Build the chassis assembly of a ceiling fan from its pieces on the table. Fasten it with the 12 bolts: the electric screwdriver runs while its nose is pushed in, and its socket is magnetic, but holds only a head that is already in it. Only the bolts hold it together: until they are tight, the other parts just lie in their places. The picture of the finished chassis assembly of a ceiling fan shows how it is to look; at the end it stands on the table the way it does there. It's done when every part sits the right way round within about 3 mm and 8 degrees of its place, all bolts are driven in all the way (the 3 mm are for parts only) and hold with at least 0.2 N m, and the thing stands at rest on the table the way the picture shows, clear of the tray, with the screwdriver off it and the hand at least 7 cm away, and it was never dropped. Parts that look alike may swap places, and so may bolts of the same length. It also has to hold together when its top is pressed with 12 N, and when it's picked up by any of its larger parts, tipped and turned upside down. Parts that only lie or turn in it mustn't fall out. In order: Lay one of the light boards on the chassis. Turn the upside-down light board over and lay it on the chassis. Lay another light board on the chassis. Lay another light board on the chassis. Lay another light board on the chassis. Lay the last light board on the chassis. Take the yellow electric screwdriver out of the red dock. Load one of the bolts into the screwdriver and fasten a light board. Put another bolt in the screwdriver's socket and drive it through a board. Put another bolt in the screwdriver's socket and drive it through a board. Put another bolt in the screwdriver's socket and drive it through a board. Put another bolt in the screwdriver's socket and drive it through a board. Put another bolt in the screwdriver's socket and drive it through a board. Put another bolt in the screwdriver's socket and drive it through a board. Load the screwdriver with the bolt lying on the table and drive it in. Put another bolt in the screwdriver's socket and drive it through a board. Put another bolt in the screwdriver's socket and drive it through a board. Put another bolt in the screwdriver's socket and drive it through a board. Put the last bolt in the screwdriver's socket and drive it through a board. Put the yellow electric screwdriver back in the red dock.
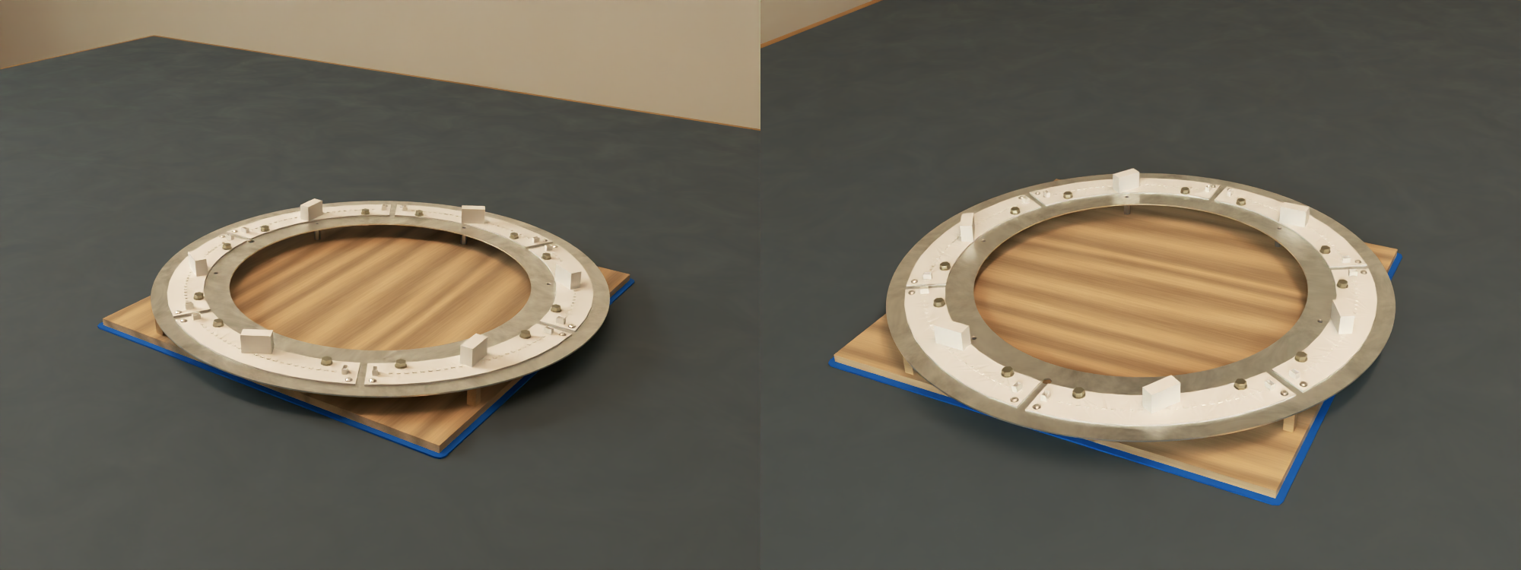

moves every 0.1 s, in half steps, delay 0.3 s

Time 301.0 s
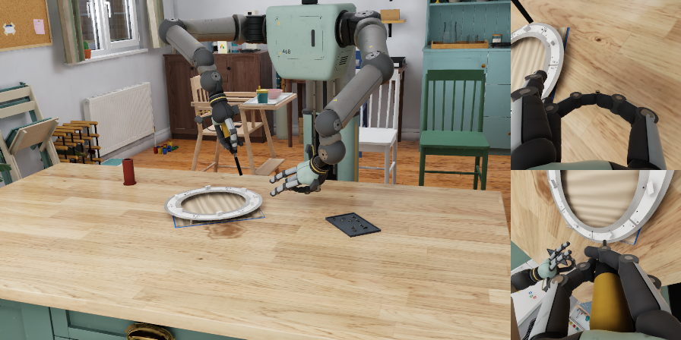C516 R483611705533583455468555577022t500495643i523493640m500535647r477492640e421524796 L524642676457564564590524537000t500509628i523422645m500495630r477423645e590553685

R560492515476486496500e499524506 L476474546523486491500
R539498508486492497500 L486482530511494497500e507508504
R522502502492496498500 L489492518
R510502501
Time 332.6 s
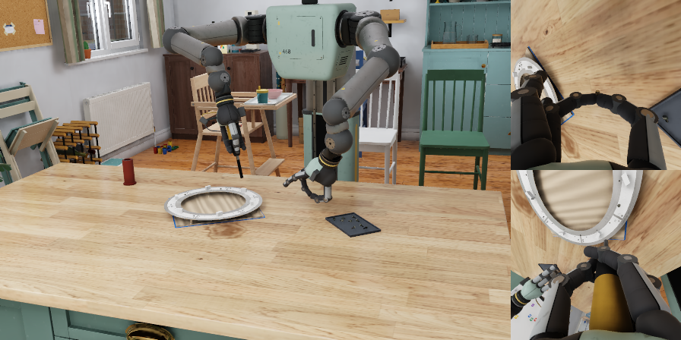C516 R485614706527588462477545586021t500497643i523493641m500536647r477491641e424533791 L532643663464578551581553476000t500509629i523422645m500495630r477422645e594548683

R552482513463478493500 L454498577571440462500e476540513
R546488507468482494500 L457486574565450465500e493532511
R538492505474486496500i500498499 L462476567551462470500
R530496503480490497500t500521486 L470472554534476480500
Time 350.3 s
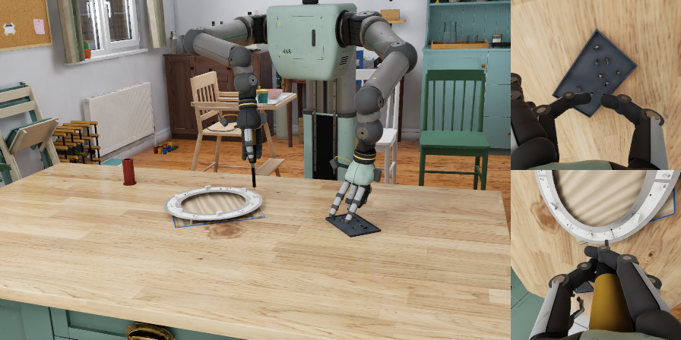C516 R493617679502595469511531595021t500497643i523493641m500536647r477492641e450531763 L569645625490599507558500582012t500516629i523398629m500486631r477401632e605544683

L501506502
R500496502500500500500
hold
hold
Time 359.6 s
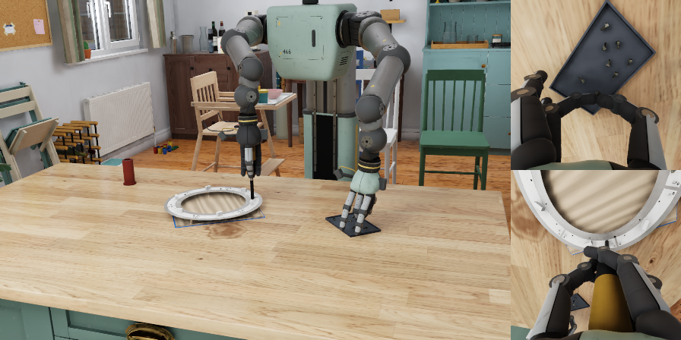C516 R492626672501600491508509599021t500497643i523492641m500536647r477491641e482533749 L570649623491599505557501582000t500510628i523422645m500495630r477422645e602546683

R500508506
R500508508
R500510508502500500500
hold
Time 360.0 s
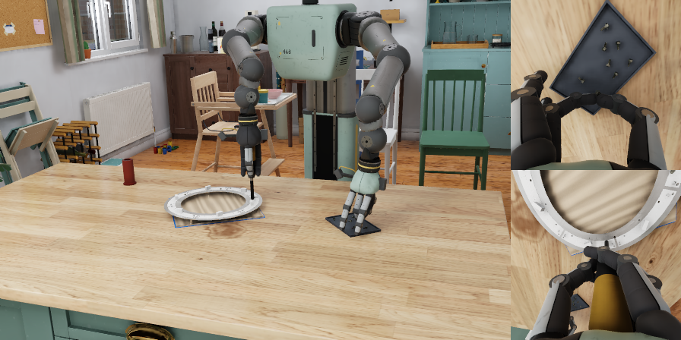C516 R492626672501600492508508599021t500497643i523492641m500536647r477491641e483534749 L570649623491599505557501582000t500510628i523422645m500495630r477422645e602546683

hold
R499508510502500500500
hold
R499510510502500500500i500501500
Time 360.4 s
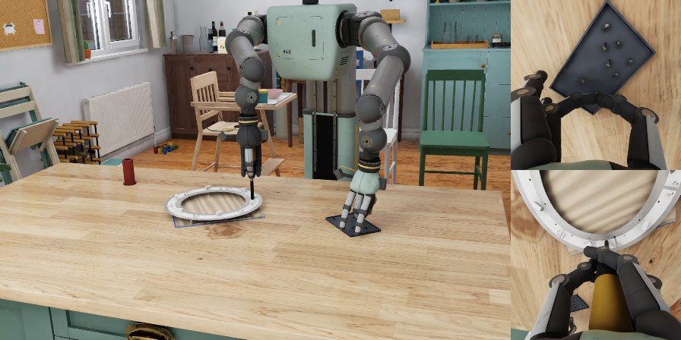C516 R492627671501600492508508599021t500497643i523492640m500536647r477491641e485534749 L570649623491599505557501582000t500510628i523422645m500495630r477422645e602546683

hold
hold
hold
Ri500501501r500500499
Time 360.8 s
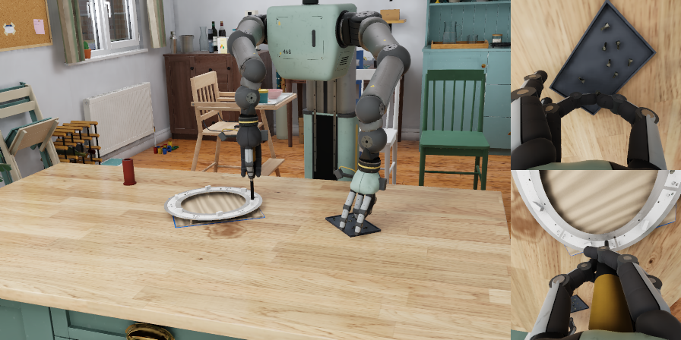C516 R492627671501600493508507599021t500497643i523492640m500536647r477491641e488535748 L570649623491599505557501582000t500510628i523422645m500495630r477422645e602546683

hold
hold
Rr500501501
R499510512i500499500
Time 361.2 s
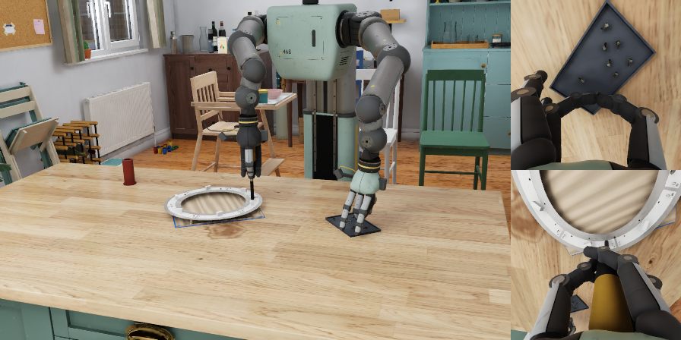C516 R492627671501600493508507599021t500497643i523493641m500536647r477490640e487535748 L570649623491599505557501582000t500510628i523422645m500495630r477422645e602546683

hold
hold
hold
Re513506499
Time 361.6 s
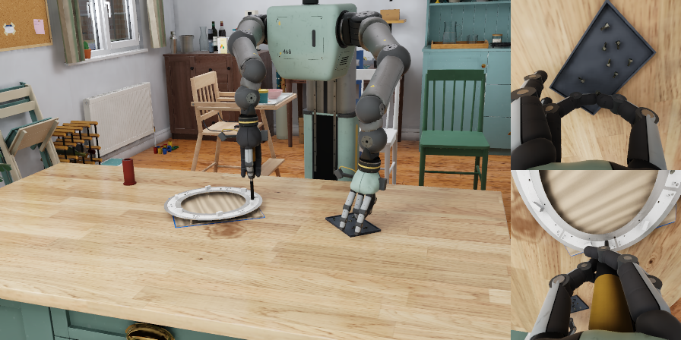C516 R492627671501600493508507599021t500497643i523493641m500536647r477491641e487535748 L570649623491599505557501582000t500510628i523422645m500495630r477422645e602546683

Re513506499
Re513508499
Re511510499
Re511510499
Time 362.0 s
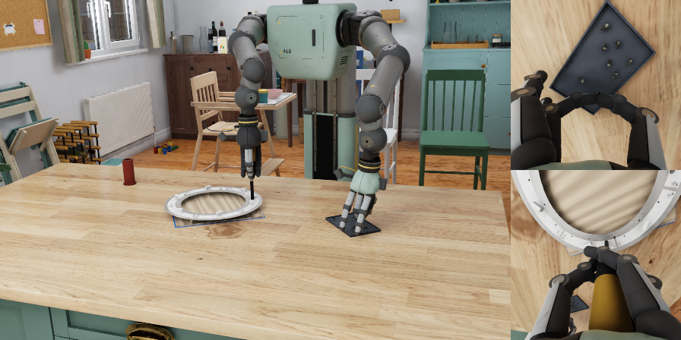C516 R492627671501600493508507599021t500497643i523493641m500536647r477491641e488534748 L570649623491599505557501582000t500510628i523422645m500495630r477422645e601546683

Re509510498
Re509510498
Re509512498
Re511512499
Re511510499
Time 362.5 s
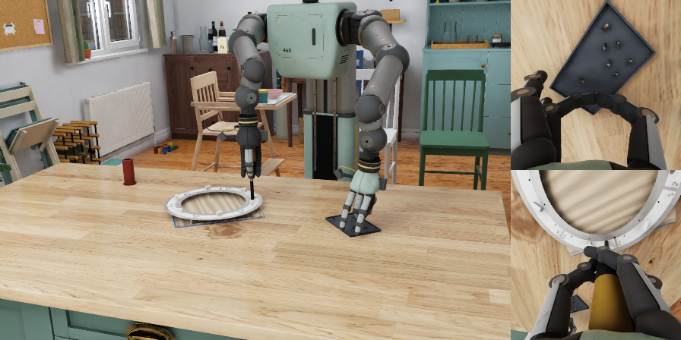C516 R492627671501600493508507599021t500497643i523493641m500536647r477491641e488534748 L570649623491599505557501582000t500510628i523422645m500495630r477422645e601546683

Re509510498
Re508510500
Re509510498
Re511510499
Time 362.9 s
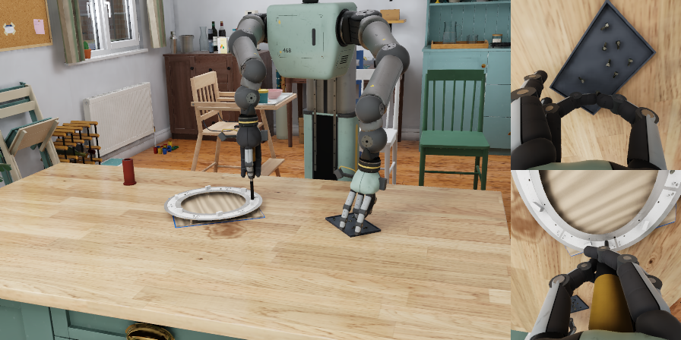C516 R492627671501600493508507599021t500497643i523493641m500536647r477491641e488534748 L570649623491599505557501582000t500510628i523422645m500495630r477422645e601546683

Re511510499
Re509510498
Ri500499499e509512498
Re509512498
